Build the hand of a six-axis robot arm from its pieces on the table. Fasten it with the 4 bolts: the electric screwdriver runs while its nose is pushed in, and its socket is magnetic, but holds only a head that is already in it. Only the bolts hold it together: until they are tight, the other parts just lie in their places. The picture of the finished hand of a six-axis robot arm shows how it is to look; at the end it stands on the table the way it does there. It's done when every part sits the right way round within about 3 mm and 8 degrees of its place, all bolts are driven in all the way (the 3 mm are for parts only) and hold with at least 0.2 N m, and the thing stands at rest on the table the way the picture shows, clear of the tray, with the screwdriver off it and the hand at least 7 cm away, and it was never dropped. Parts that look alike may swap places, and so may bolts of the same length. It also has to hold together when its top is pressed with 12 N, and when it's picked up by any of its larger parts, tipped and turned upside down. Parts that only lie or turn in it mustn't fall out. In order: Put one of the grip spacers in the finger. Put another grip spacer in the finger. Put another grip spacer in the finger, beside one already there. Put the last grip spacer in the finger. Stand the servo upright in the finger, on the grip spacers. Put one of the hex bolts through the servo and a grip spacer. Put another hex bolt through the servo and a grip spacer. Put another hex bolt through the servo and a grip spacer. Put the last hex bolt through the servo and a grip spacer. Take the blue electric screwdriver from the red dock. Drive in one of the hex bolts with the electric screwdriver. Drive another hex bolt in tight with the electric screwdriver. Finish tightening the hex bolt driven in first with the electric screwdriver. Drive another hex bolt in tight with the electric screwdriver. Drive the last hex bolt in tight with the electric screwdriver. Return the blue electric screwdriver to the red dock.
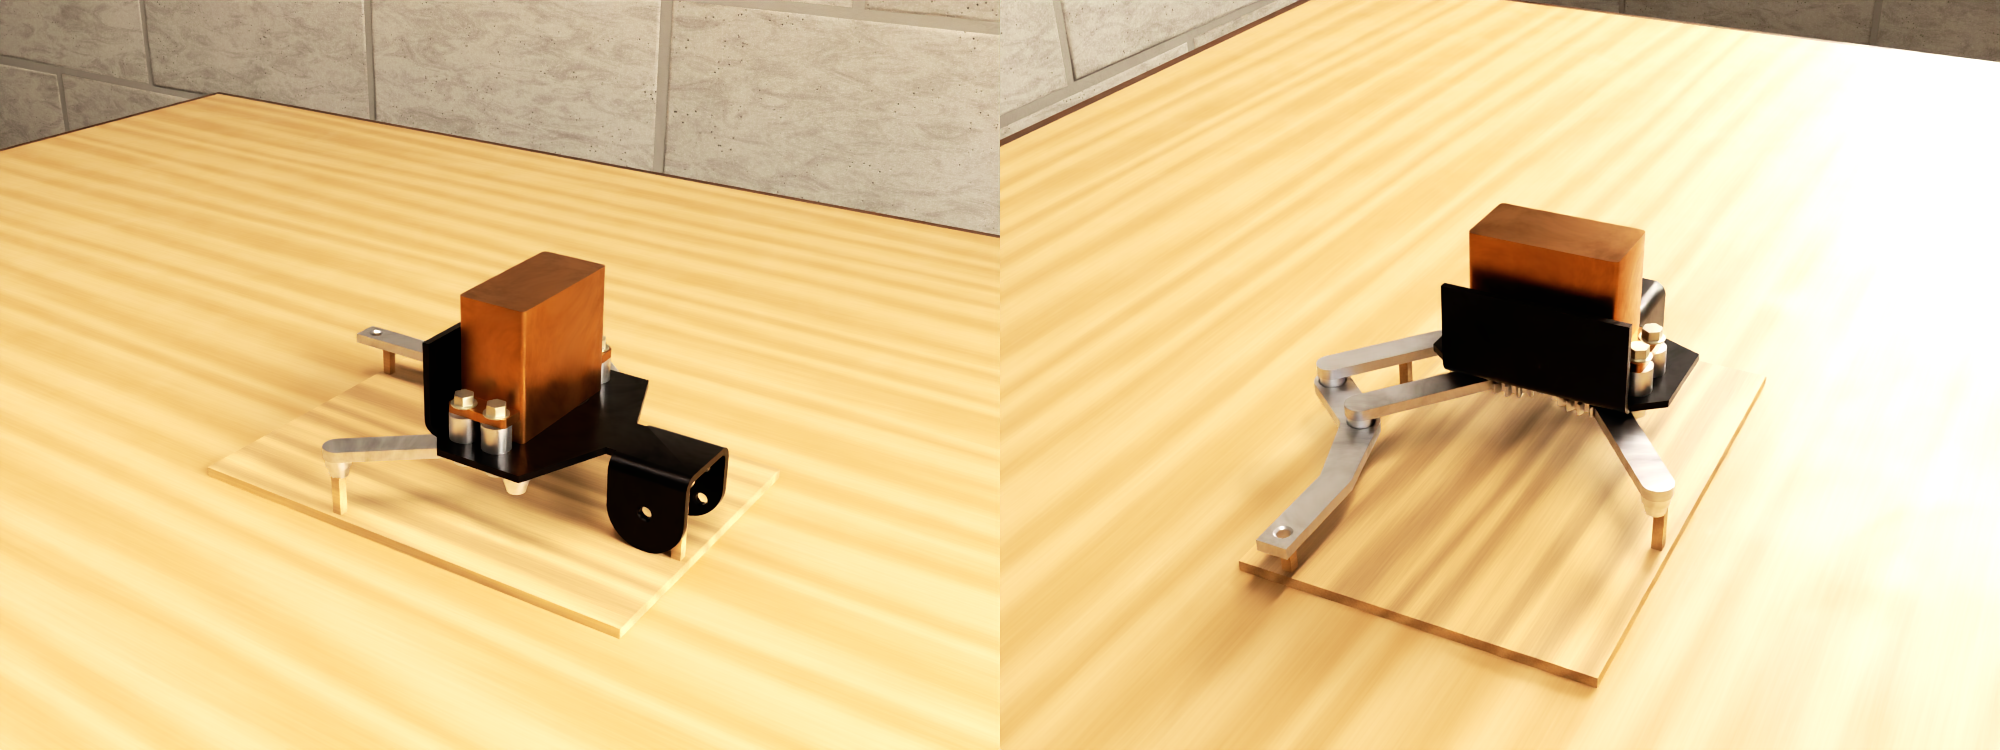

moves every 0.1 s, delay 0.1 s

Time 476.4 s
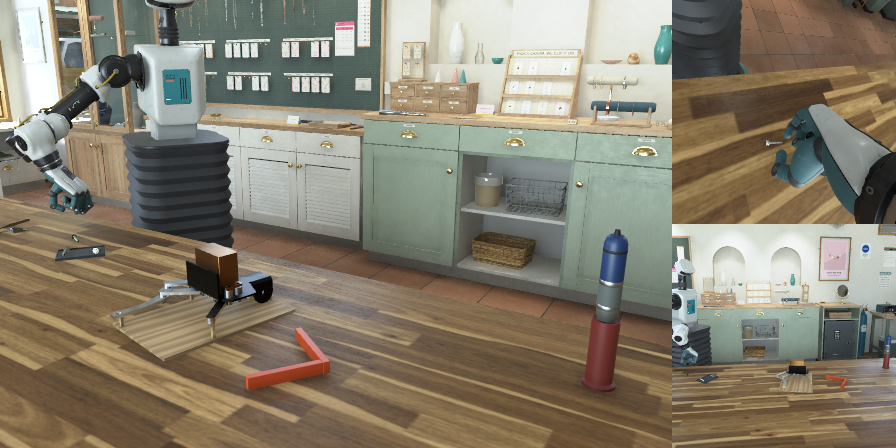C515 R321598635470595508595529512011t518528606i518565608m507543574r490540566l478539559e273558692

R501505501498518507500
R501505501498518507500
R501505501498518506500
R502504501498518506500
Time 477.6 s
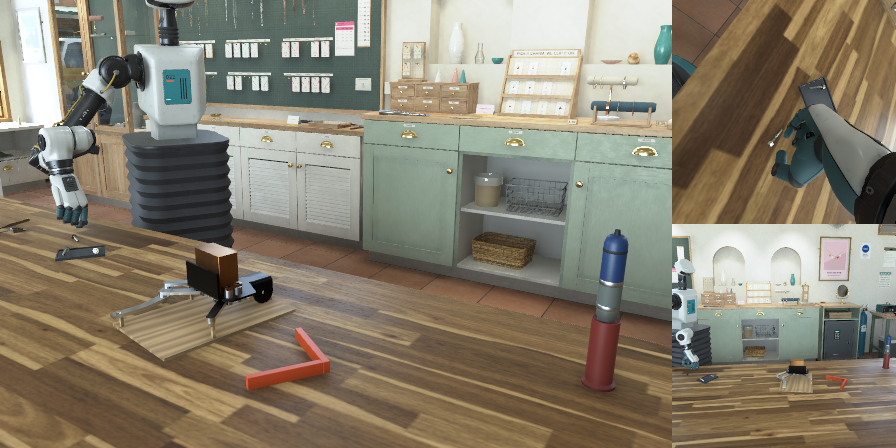C515 R322604635465589528566545440011t518528606i518565608m507543574r490540566l478539559e283571701

R502499501496519502500
R502498501495518502500
R502498501495518502500
R502498502495519501500
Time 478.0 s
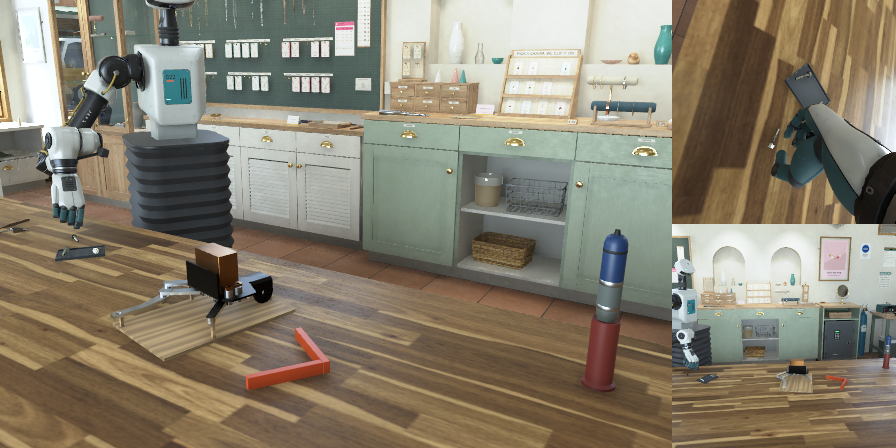C515 R323604635470590531545542421011t518528606i518565608m507543574r490540566l478539559e287575704

R501496502495518501500
R500496502495518501500
R500496502495518500500
R501496502494518500500
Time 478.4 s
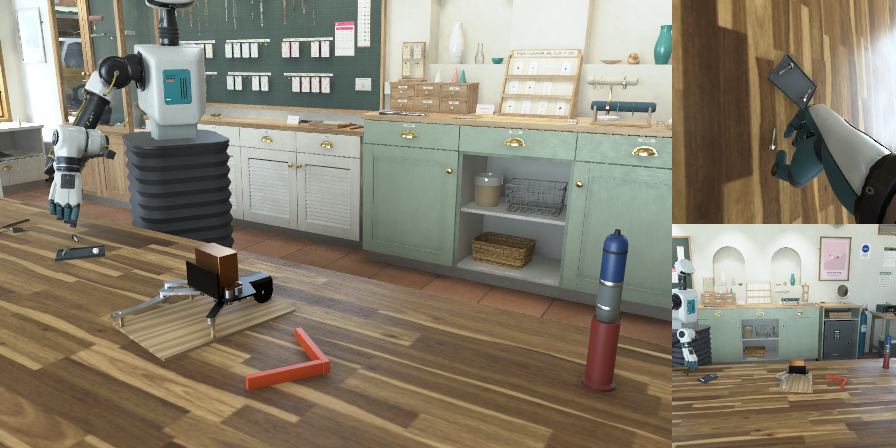C515 R323603636478592532521536409011t518528606i518565608m507543574r490540566l478539559e290578707

R501495502494518500500
R500495502494518500500
R499495502494519500500
R499495502494518499500
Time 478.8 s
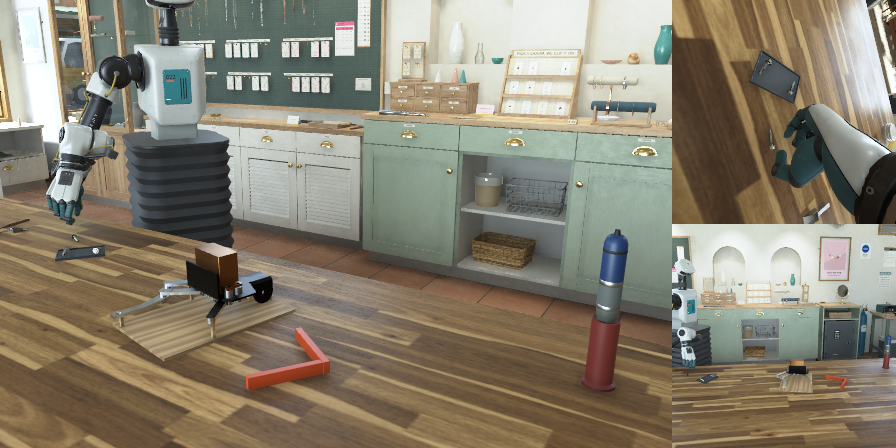C515 R323602636487595528496528404011t518528606i518565608m507543574r490540566l478539559e294581711

R499495502493518499500
R498494503493518499500
R498494504493518499500t500501500i500499500
R498493503493517499500t500505498i500495498m500500498r500500499l500500499
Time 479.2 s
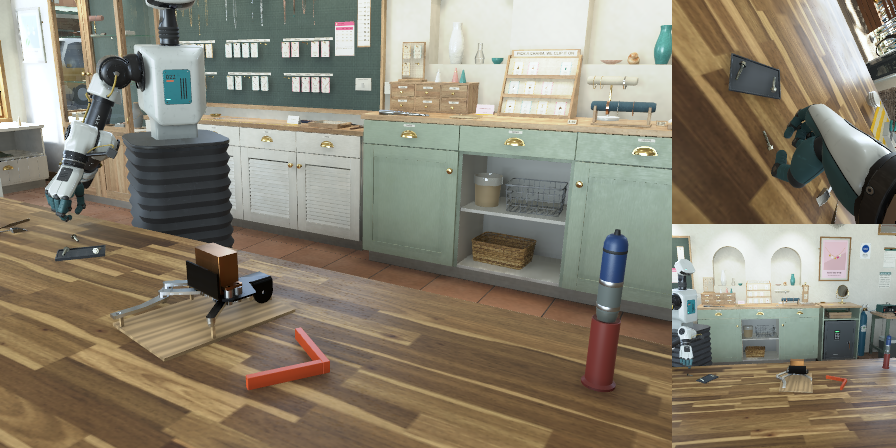C515 R322600637496598521471519406011t518528606i518565608m507543574r490540566l478539559e297583714

R497492503492517499500t501510496i501491496m500500497r500500497l501500497
R497491504492518498500t501512495i502490495m500500497
R497491504492518498500t501510497i502492497m500500497r500500497
R498491504492518498500t501508498i501493498m500500497r500500497l500500498
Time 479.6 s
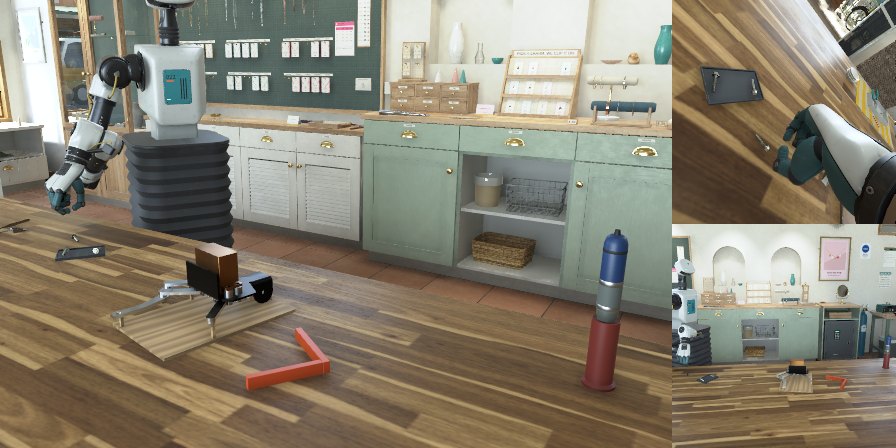C515 R321597638503600510448509415000t518539602i519556603m507543571r490540563l479539557e301585718

R498492504493517499500t499493504i498506505m500500502r500500502l500500502
R498493503492517499500m500500504r500500502l500500502
R498496503493516499500m500500502r500499503
R498504503495512499500m500500502r500500502l500500502
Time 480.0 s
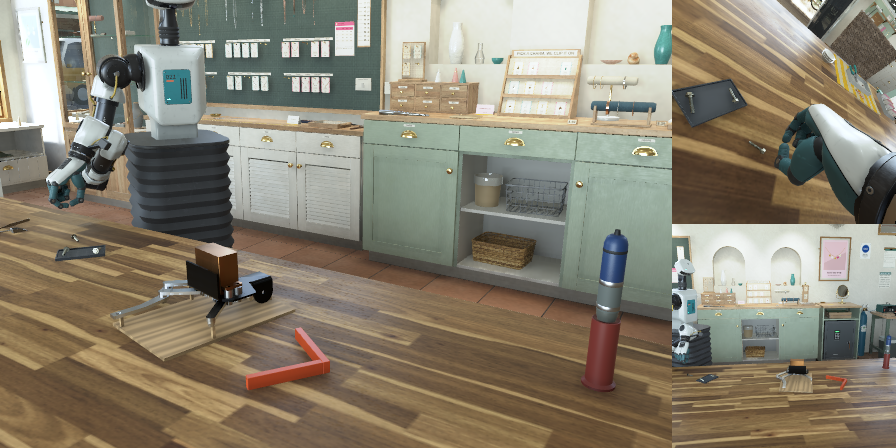C515 R320595638506600497428502430001t518535606i518559608m507543573r490540564l479539558e307587721

R499512503497507499500i500501500
R500516502498503500500
R501513501499501500500
R501506501
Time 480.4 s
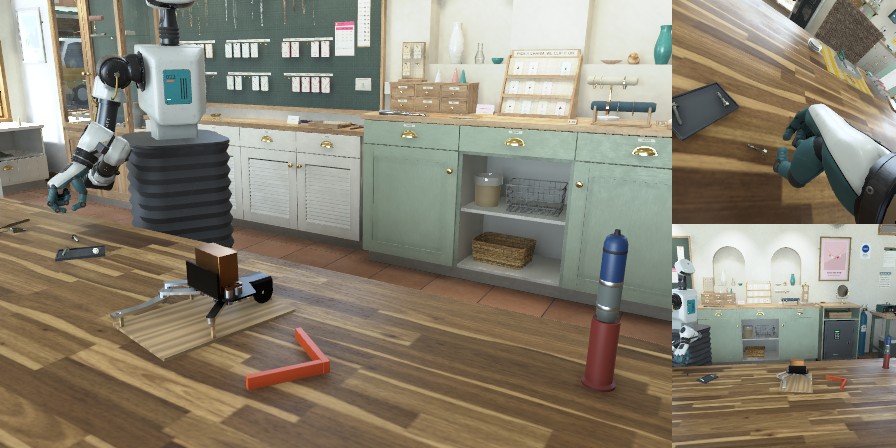C515 R319600639506600492422500437004t518533606i518561608m507543574r490540566l479539559e308588725

hold
hold
R501499500
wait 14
R501500500
R503506497500499500500
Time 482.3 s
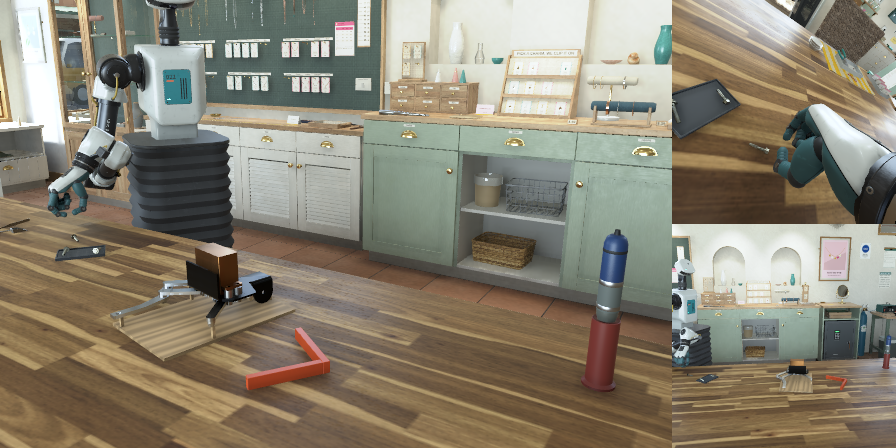C515 R319601639506599492422500437004t518533606i518561608m507543574r490540566l479539559e308588726

R505514494500497500500
R505518493500497500500
R503518495500498500500
R503516497
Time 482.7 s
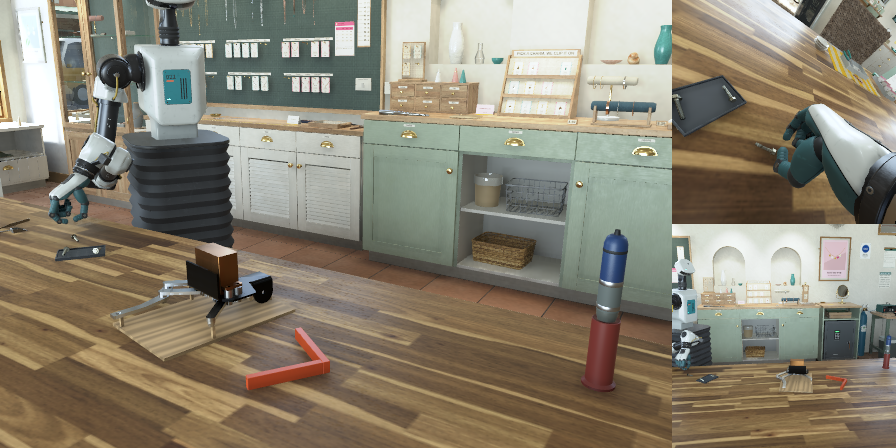C515 R321607637507600493424500435004t518533606i518561608m507543574r490540566l479539559e309588727

R503513498
R502506499
hold
hold
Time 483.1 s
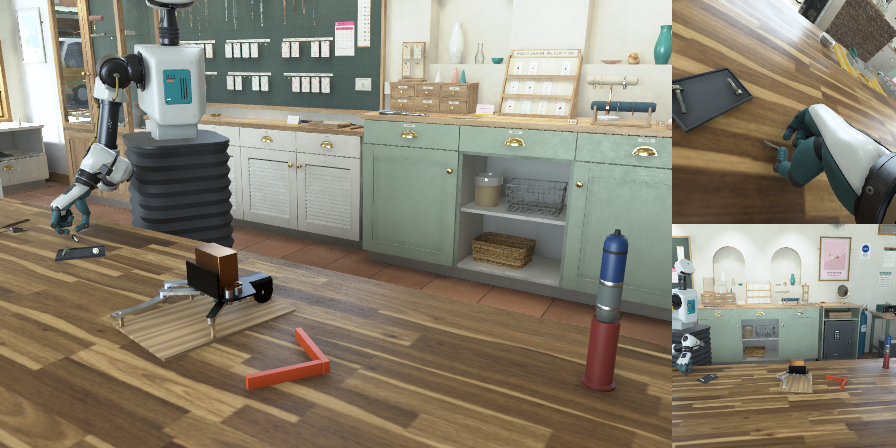C515 R321612636507599492424500435004t518533606i518561608m507543574r490540566l479539559e310588728

hold
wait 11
R501501501
R501504501
R502507502500499500500
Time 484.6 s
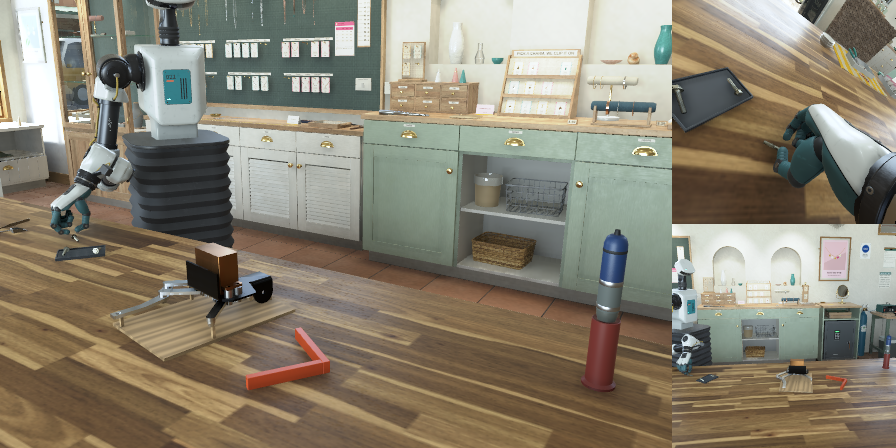C515 R321613636507599492424500435004t518533606i518561608m507543574r490540566l479539559e310588728

R503507502
R502506502
R501505501
R501503501
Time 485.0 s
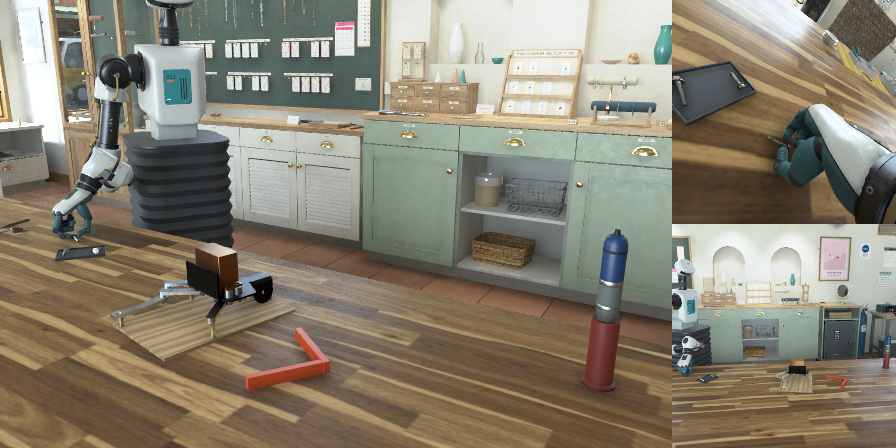C515 R322616636507599493425500434004t518533606i518561608m507543574r490540566l479539559e311588730

R501501501
hold
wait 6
R501500500
R501501500
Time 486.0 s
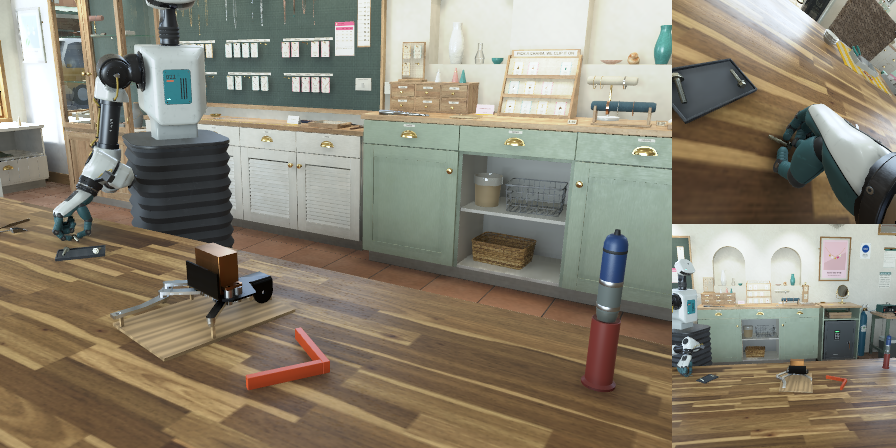C515 R322617636507599492425500434004t518533606i518561608m507543574r490540566l479539559e311588730

R501502500
R501499501
R501498501
hold
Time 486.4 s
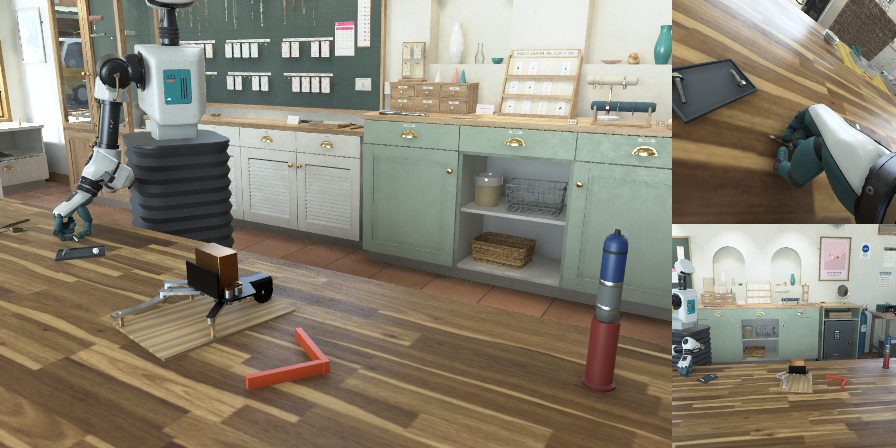C515 R322617636507599492425500434004t517533606i518561608m507543574r490540566l479539559e311588730

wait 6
Rt500502500i500498500
hold
Rt500504499i500496499m500500498r500501498l500500498
Rm500500497r500500497l500500497
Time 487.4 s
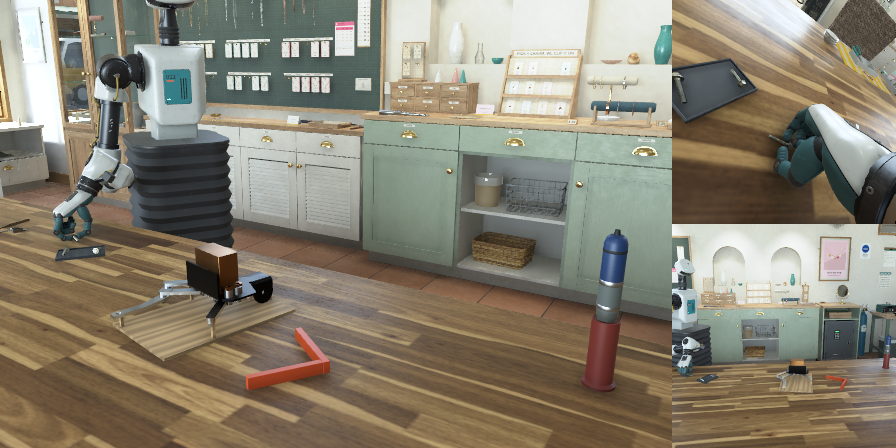C515 R322617636507599492425500434002t518535606i518559608m507543574r490540566l479539559e311588730

Rt500503499m500500497
Ri500498499m500500497r500500497l501500497
R501499501t500502499m500500497r500500497
Ri500498499m500500497l501501498
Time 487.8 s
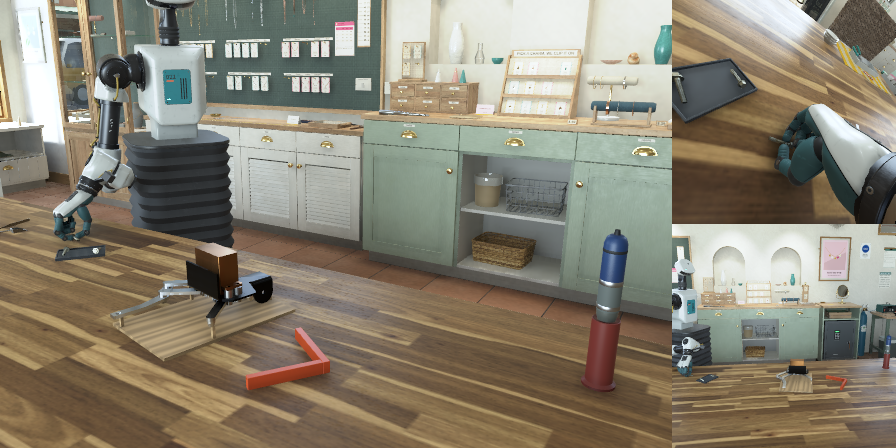C515 R322617636507599492425500434000t518538605i519557607m507543570r491540562l479539556e311588730

Rm500500497r499500497l500501498
R500500500m500500497
Rt500502500i500498500r500501498l500501498
Rm500501498
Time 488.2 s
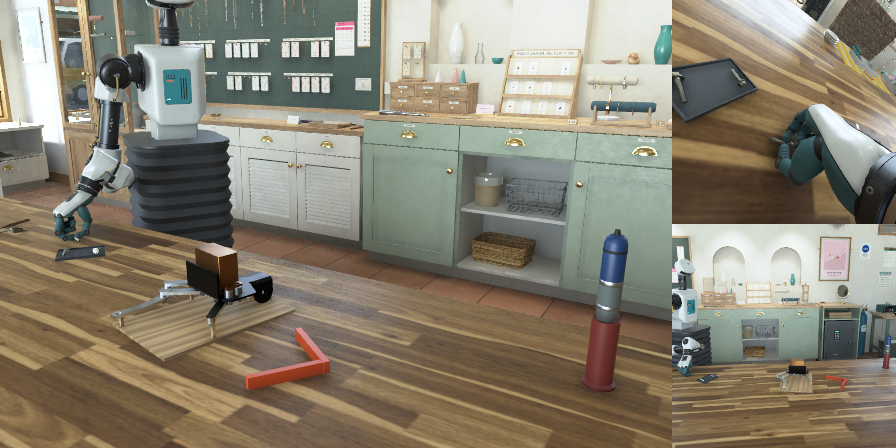C515 R322617636507599492425500434000t518538604i519556606m507543566r490540559l479540553e311588730

Rl500501499
R501500501i500498499r499501499
Rt500502500
R501499501
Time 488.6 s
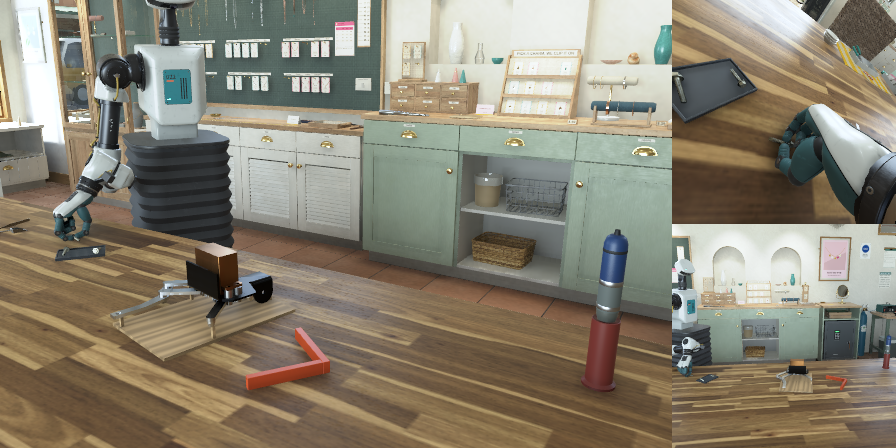C515 R322617636507599492425500434000t518539605i519556607m507544565r490542558l479541552e311588731

hold
Rr500501500
hold
hold
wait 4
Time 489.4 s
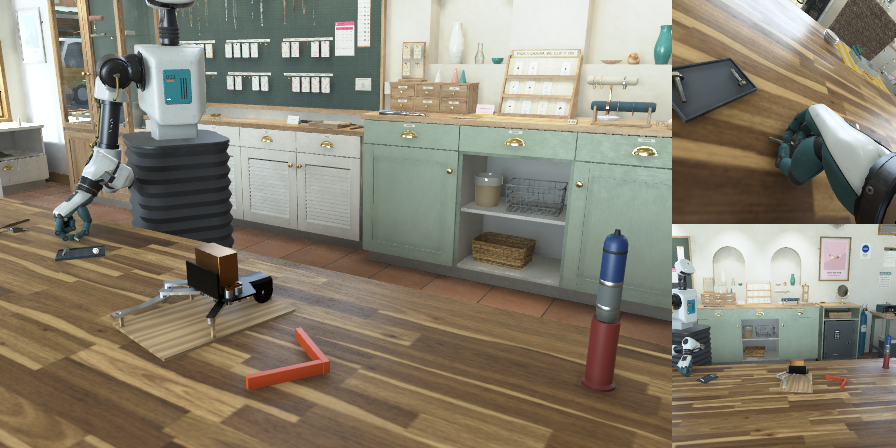C515 R322617637507599492425500434000t518539605i519556607m507544565r490542558l478541552e311588730

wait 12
Rt501503499
hold
hold
Rt500502499
hold
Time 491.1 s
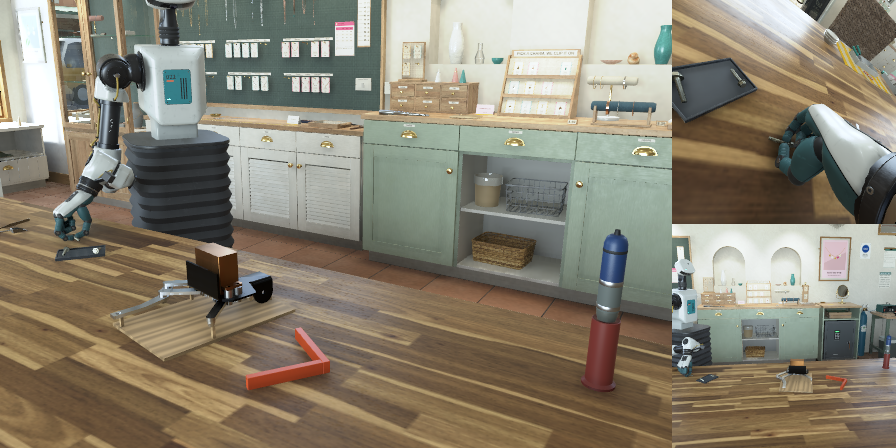C515 R322617637507599492425500434000t518539605i519556607m507544565r490542558l478541552e311588731

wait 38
R501497500t501504499i501496499m500501499r500500499
R500492500t501504498l500500499
R501483500i501495498m500501498
R501474500t501504498r500501499
R503472498500496502500
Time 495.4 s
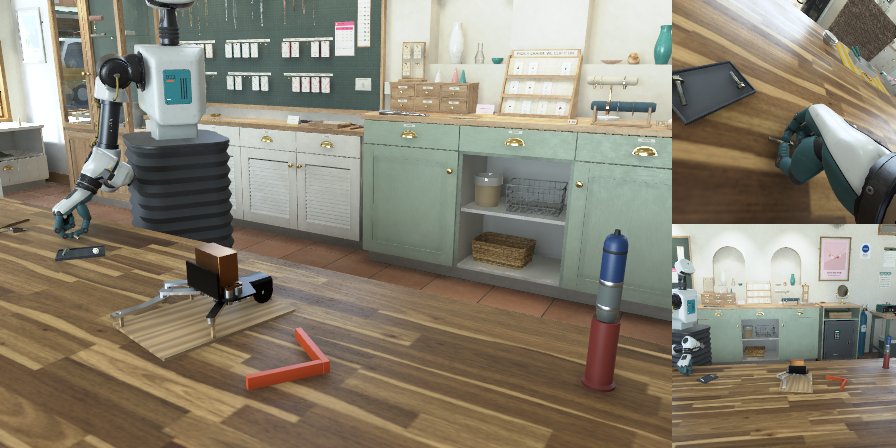C515 R322613636507599492425500434000t518540605i519555607m507545563r490542557l478541551e311588729

R507476495501491505500
R510484492502487507500
R512490491502484508500
R512492491502483509500
